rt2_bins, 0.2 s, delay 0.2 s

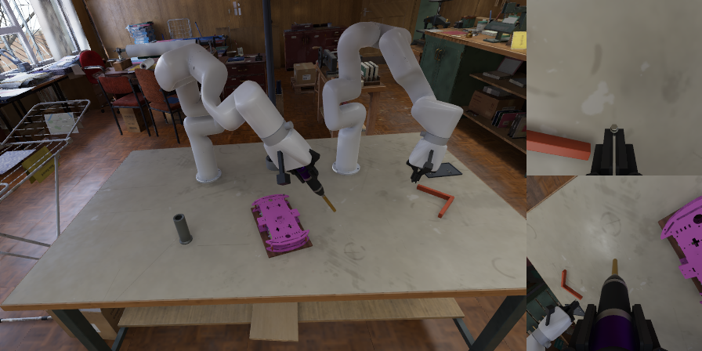R 518 88 292, -9 51 -86, -37 -82 -45, 31. L 273 544 84, 5 -23 -97, -41 -89 19, 2. Camera 1165 10 724, -83 -6 -55, -2 100 -8

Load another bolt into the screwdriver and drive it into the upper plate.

0 128 128 128 128 128 128 255 149 99 131 122 117 107 255
